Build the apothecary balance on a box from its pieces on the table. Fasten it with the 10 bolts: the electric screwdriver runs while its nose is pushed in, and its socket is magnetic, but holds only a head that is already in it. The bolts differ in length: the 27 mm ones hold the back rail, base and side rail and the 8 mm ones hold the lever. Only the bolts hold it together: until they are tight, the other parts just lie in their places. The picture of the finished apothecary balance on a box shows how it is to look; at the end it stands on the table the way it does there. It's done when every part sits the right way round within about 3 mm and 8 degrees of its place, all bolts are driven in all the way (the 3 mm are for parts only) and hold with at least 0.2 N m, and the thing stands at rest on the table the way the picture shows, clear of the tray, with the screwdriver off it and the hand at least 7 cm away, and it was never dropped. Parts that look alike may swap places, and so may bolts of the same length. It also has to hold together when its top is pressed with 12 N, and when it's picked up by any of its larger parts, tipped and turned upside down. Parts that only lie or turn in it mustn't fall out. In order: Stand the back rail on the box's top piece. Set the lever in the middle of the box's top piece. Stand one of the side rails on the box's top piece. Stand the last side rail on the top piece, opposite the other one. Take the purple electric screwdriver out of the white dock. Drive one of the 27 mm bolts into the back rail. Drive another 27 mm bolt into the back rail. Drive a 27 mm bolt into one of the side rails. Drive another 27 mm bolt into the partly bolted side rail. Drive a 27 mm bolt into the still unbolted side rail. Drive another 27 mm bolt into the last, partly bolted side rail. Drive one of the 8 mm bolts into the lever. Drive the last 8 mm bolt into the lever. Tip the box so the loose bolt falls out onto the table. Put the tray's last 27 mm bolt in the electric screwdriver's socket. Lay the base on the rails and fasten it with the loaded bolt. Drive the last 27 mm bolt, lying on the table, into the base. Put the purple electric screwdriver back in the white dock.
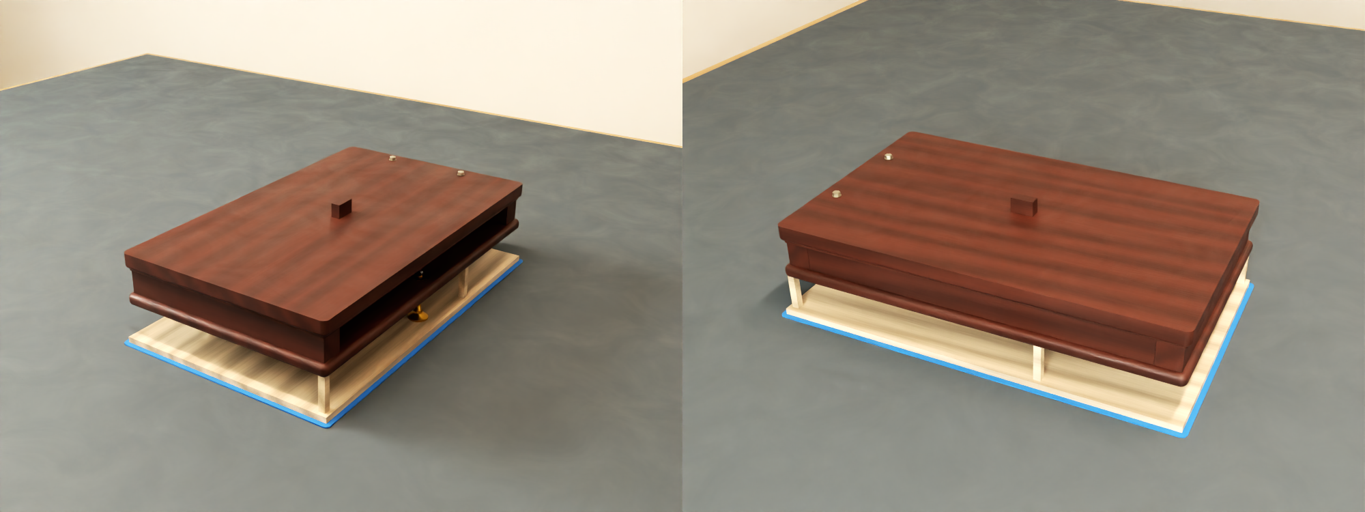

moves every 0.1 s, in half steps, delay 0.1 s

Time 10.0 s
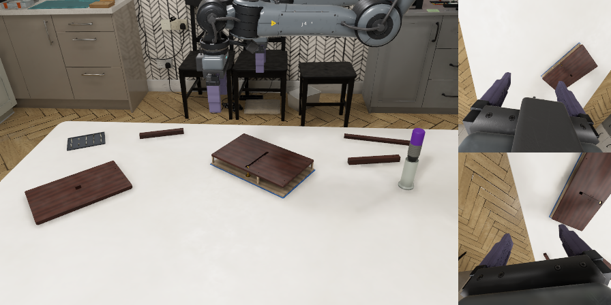C532 R523631600500600499487499401094e613569597 L489609482501600502511498599094e579561477

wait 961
R506502500 L505502502501504502500
R513504501500498500500 L512506504499508503497
R527510502500496500500 L522512507498516505500
R537514503500496500495 L527512509497522510504
R548518501500496500500 L537514511497526510500
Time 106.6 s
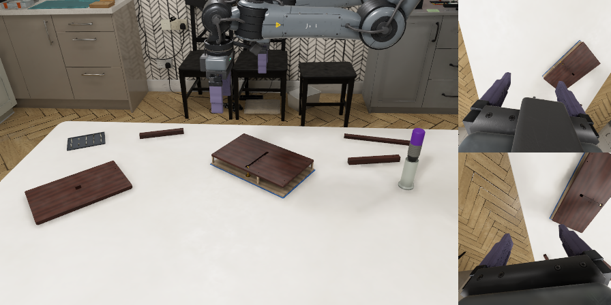C532 R526632600500600499488499401094e617570597 L491610483498600501518499598094e583563477

R553520499500494500493 L540514514496532512490
R555520498500494500500 L540514514496534512497
R557520497500494500497 L542514514496532512500
R555520498500494500500 L542514514496532512500
R553522499500494500500 L542514514496532512495
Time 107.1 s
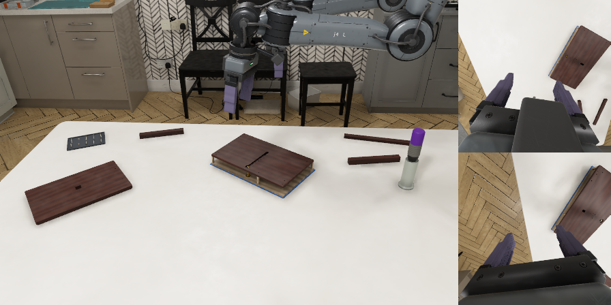C532 R540638600500600499494499400084e631573597 L502614487487599500545506589084e599570475

R554522501500494500500 L542514514496532512500
R554522501500492500495 L542514514496532512492
R554522501500492500500 L542516514499532513500
R551522499499494498500 L542514514499534513496
R552522501500494500500 L542514514496534512500
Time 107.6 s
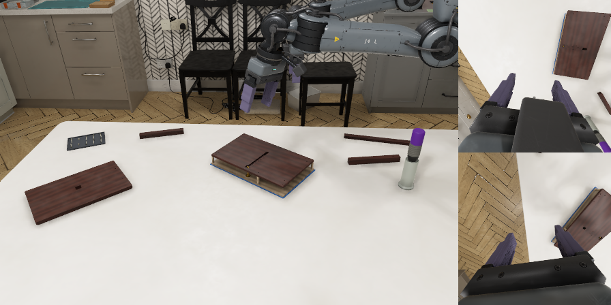C532 R555644600500600499500499400079e645573597 L514618490475597502569516570077e617573472

R554524501500494500495 L541514512496532512500
R556522500500494500500 L544516515496532512500
R555520498500494500500 L546514519496532512495
R553520499500494500500 L545510517496532512500
R554520501500494500495 L543510518497532514497
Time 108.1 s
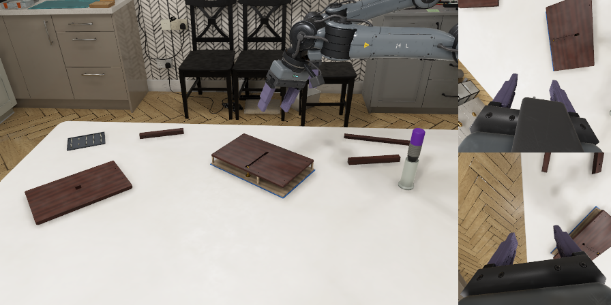C532 R570650600500600499506499400074e658571597 L526622494465593508585528545068e632572464

R552520501500494500500 L543512518497532514500
R552522501500494500500 L544514515496534512497
R552522501500494500500 L544514515498534511500e535480457
R552522501500494500495 L544514515498532511497
R553522499500494500500 L545514517496532512500
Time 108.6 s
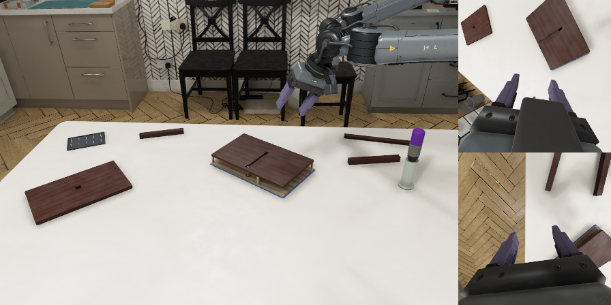C532 R585656600500600499512499401069e670567598 L538625499458589518590540515062e643567450

R552522497500494500500 L543512516497532514497
R554522496500492500500 L544512515496532512500
R555520498500492500495 L545514517496532512497
R554518501500494500500 L548514518497534514500
R554518501500494500500 L551514515496534512497e518476469
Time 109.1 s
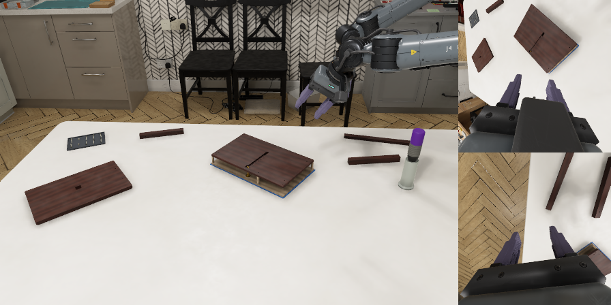C532 R600662599500600499519499402059e680563602 L551629503454584528585551486053e648560437

R554520501500494500500 L548516513496532512500
R554520501500494500495 L547516516499532513497
R556522500500494500500 L546514514496532512500
R556524500500494500500 L544510513496532512497
R554522501500494500500 L548510518496534512500
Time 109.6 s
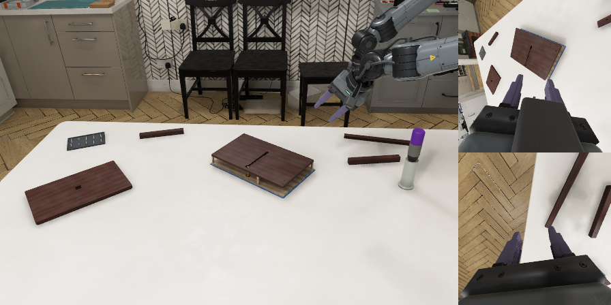C532 R615667599500600499525499403054e688557605 L564633507455580540569559459047e651554429

R554522496500494500495 L549512515496534512497
R555522498500494500500 L549512515496532512500
R552520501500494500500 L547512516496532512497
R552518501500494500500 L545514517496532512500
R554520501500494500495 L545514517498532511497
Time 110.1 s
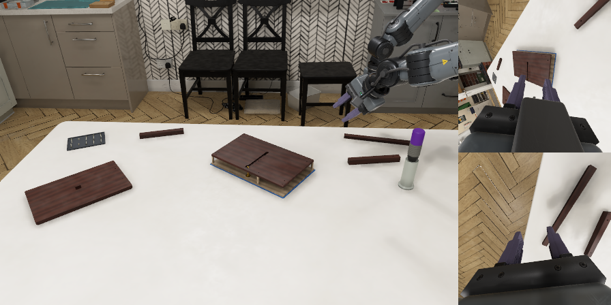C532 R630673599500600500530500405049e693553608 L577636512460577550545564438038e651550424

R555522502500492500500 L547512516498534511500
R552522501500492500500 L546512514496532512500
R545518500 L541512512496528512500
R540514499500496500500 L535512508497524510497
R530510501 L524508506498518507500
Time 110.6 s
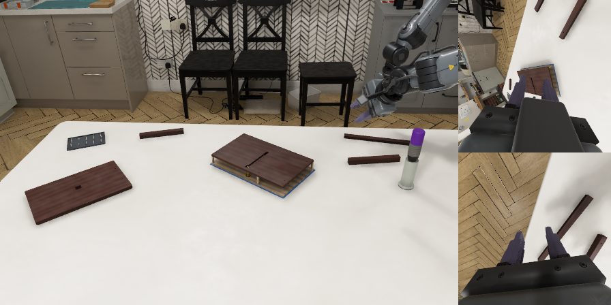C532 R644679599500600500536500407044e696550610 L590639516468574559516566426035e649548421

R518506502500498500503 L516506507500512504500
R509504501
hold
hold
R498500501500500500495
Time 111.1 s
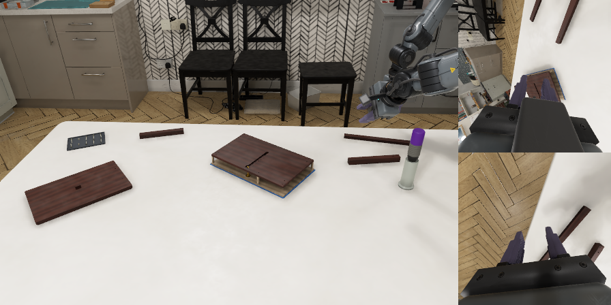C532 R649681599500600500538500407047e697549610 L594641517471573561507566425032e648548420

hold
hold
hold
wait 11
B501502496
B503506486
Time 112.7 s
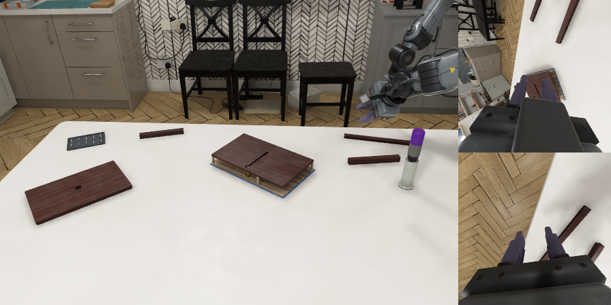C532 R649681599500600500538500407042e697549610 L594641517471573561507566425032e648548420

B506512473
B510518461
B513523451
B515527442
B517530434
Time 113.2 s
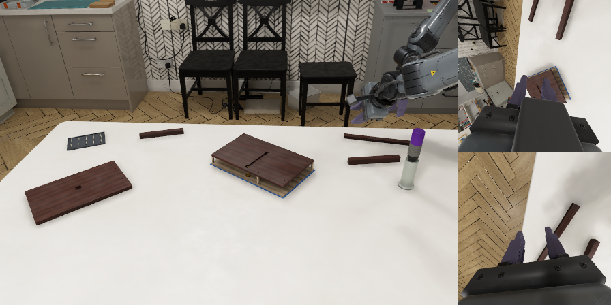C532 R651681591500600500527500404042e700549596 L587641516478573564498566425032e629548413

B519532429
B519533426
B519533425
B519532427
B519531431
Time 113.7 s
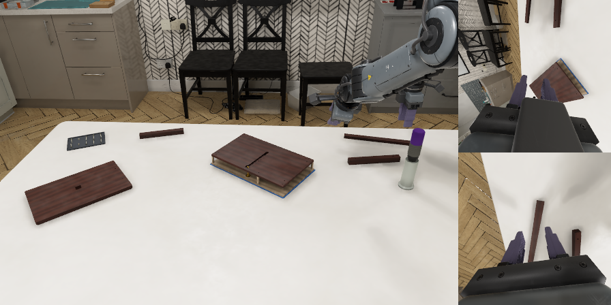C532 R653681571500600499499499400042e701549562 L570641516496573568478566428032e583548406

B517529437
B514525444
B511521453
B509516464
B506511476
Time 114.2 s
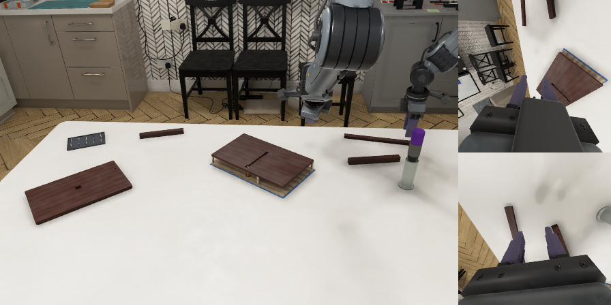C532 R649681554500600500476500403042e695549535 L557641520512573567462566435032e544548409

B503505489
hold
hold
hold
hold
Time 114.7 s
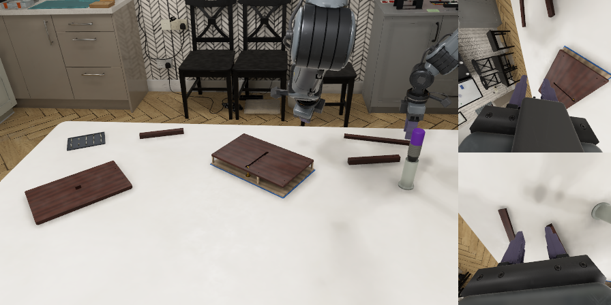C532 R648681551500600500472500404042e693549530 L554641521515573566459566437032e536548411

hold
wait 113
R497502508
R494504517
R487510533
R481514546500502500500
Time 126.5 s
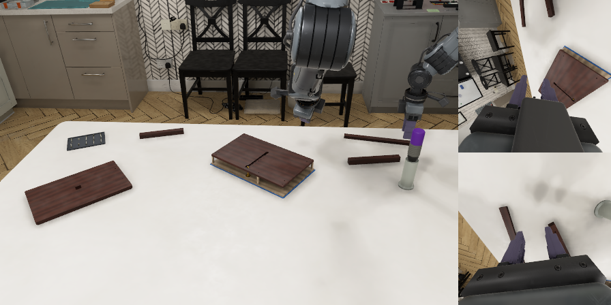C532 R647682554500600500472500404042e692550531 L554641521515573566459566437032e536548411

R474518560
R472522567
R476522565
R479522556498502501500
R484526541
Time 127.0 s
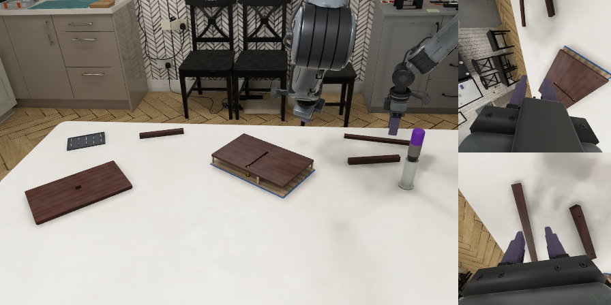C532 R641687570500600500471499404042e685558539 L554641521515573566459566437032e536548411

R487528528
R494524513
R498516505
R500508500
hold
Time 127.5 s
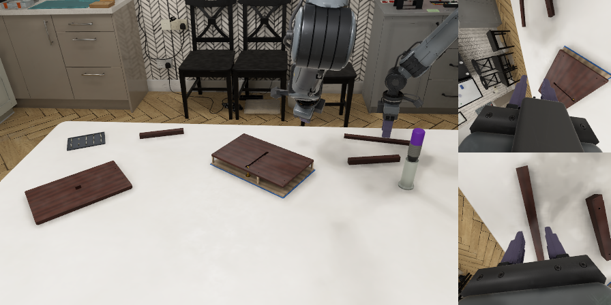C532 R638693576499600499470499405042e678563544 L554641521515573566459566437032e536548411

hold
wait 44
R500502500
R500506500
R497512499
R497520499
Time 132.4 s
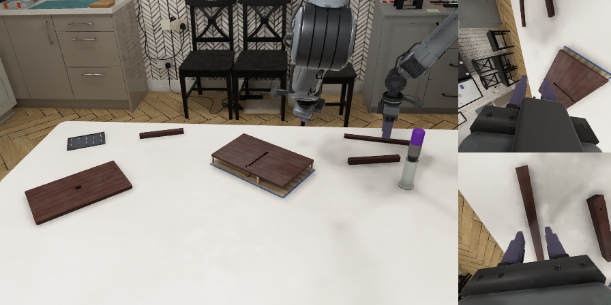C532 R639694575499600499470499405042e678563544 L554641521515573566459566437032e536548411

R498526501
R499524503
R498522501
R500516500
R498508501
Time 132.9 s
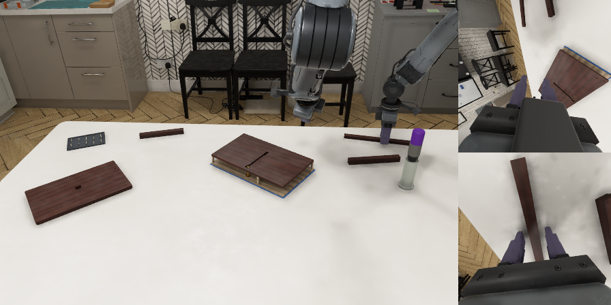C532 R638701575499600499470499405042e672566547 L554641521515573566459566437032e536548411

hold
R500500500
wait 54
R500500500500500500460
R500500500500500500460
R500500500500500500460
R500500500500500500465
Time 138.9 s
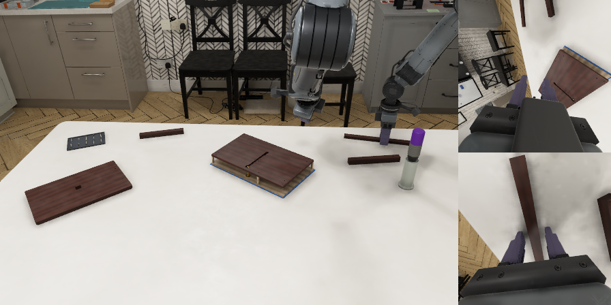C532 R638701576499600499470499405035e671566548 L554641521515573566459566437032e536548411

hold
hold
R500498500
R502490499
R502478499
R502466499502498499500
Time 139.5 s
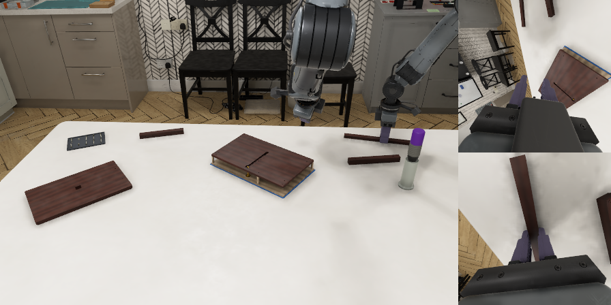C532 R638700575499600499470499405018e672566547 L554641521515573566459566437032e536548411

R496460500503496501500
R488460496501490504500 L501500502
R481464495503482507500 L501500504
R476470492506476510500
R470478488509472512500 L503500503
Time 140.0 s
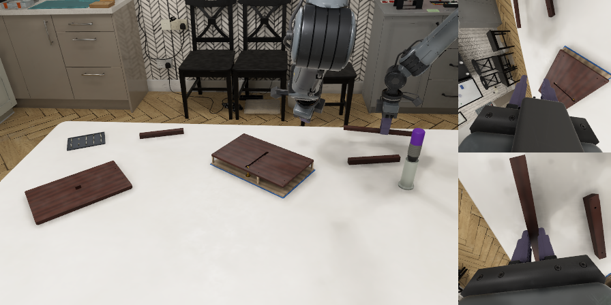C532 R636690575497600501478500402018e681561544 L554641521515573566459566437032e536549411

R466484485509468512500 L503500503
R465484488507468512500 L503502503
R464484490507468512500 L503502501
R464484490507468512500 L503502503
R461482489509468512500
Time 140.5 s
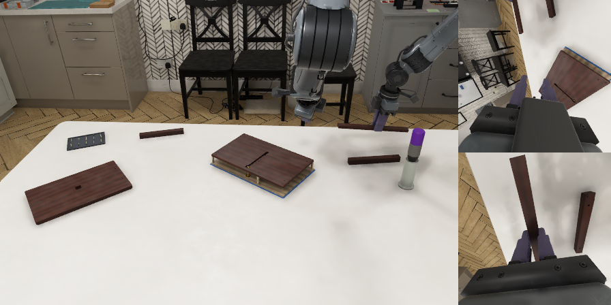C532 R626685572485599506507507400018e686558546 L555641522515573566459566437032e537549412

R463482489509468512500 L501500504
R463482489508468514500 L501500502
R465482488508468514500 L503502503
R465484488507468512500 L506502504
R463486487507468512500
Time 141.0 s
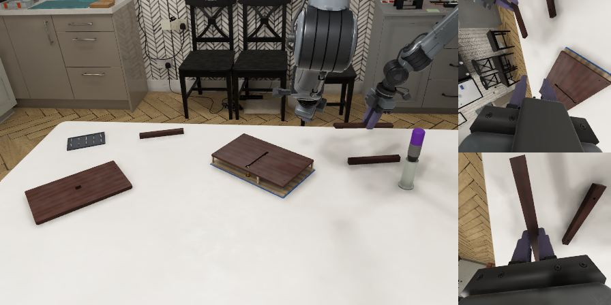C532 R616680568471596507536517408018e689557551 L556642523515573566459566437032e538550412

R463484489507468512500 L503500503
R466484485509468512500 L503502503
R466482485509468512500 L504502505
R463482487507468512500 L501500504
R461480487507468512500 L501500504
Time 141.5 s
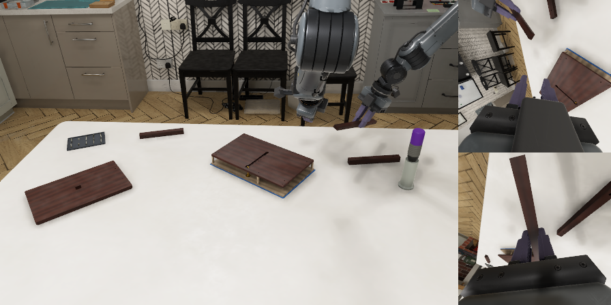C532 R606675564459591503560529425018e689557557 L557642524515573566459566437032e538551413

R464482484507468512500 L503500503
R466484483508468514500 L505502502
R466484483508468514500 L503502503
R464484486507468512500 L503500503
R466486485507468512500 L503500501
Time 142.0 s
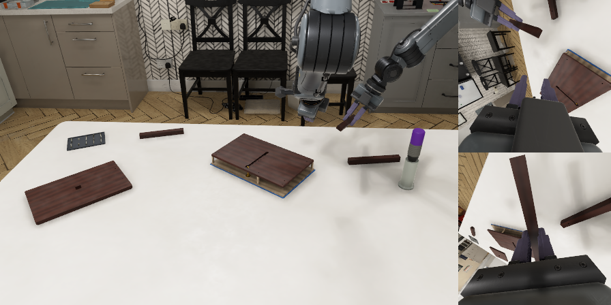C532 R595670560448586495575542449018e687558563 L558642525515573566459566437032e539551414

R466484485509468512500 L503500503
R467484483509468512500 L503502503
R466482483507468512500
R466482485507468512500 L503502501
R468482484507468512500 L503502503
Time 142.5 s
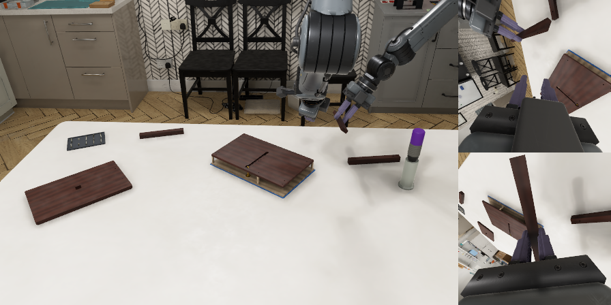C532 R586666555442580484581554478018e683559570 L558642525515573566459566437032e540552414

R471484481507468512500 L503502503
R469486482507468512500 L502500506
R467484483507468512500 L504500505
R468482484509468512500
R468482484509468512500e475506518 L503502501
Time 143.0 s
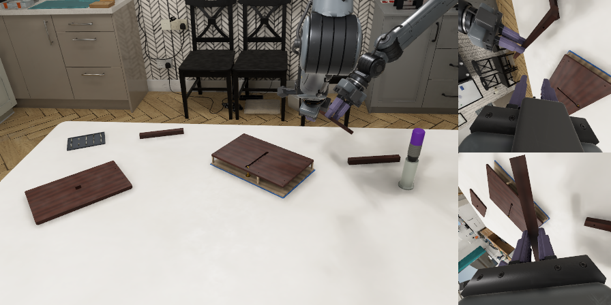C532 R577661550440575472576564507018e678561577 L559643526515573566459566437032e540553415

R466482483507468512500 L503502501
R466482485507468512500 L501500504
R469484486507468512500 L501500504
R471484486507468512500 L503500503
R470484484509468512500 L505500502
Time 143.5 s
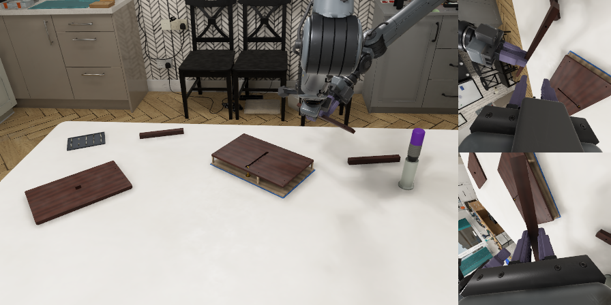C532 R568656546442571459562571534018e669562583 L560643527515573566459566437032e541553416

R470484484509468512500
R470484484507468512500 L503502503
R470482484506468510500 L503502503
R471482486506466510500 L503500503
R471482486507468512500 L503502503
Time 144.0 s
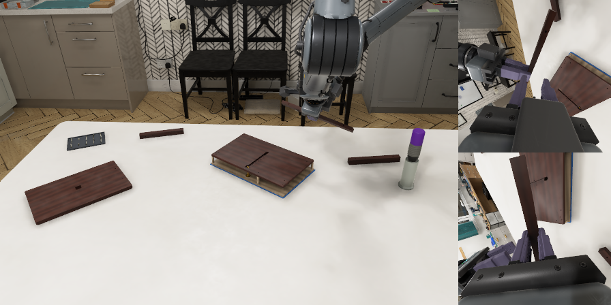C532 R560652541449568448540573556018e658564589 L561643528515573566459566437032e542554416

R476486488506474510500
R481490490505478507500 L503502503
R484492493504484505500
R489494498503492503500
R497498499501496502500 L502500499
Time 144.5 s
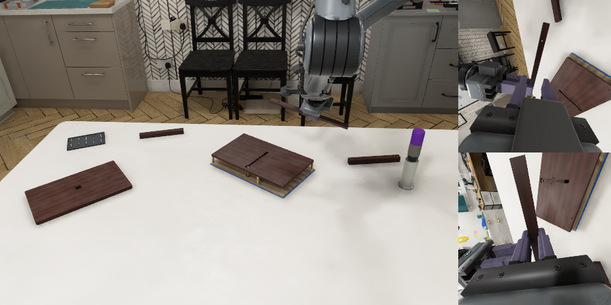C532 R554648538456567440518572567018e648564593 L562644529515573566459566437032e542554417

hold
hold
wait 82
L501502502
L500506506
L503510514
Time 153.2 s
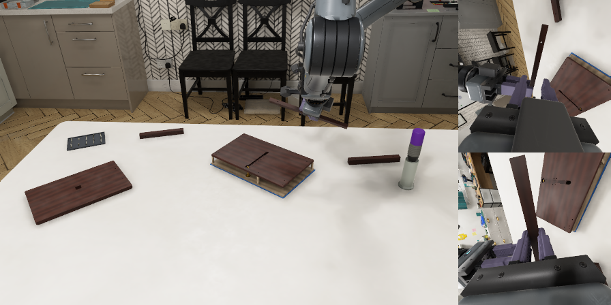C532 R553648538457567440517572568018e647563593 L562644529515573566459566437032e542554417

L507514517
L507518519498502501500
L505520519
L503516518
L503512514
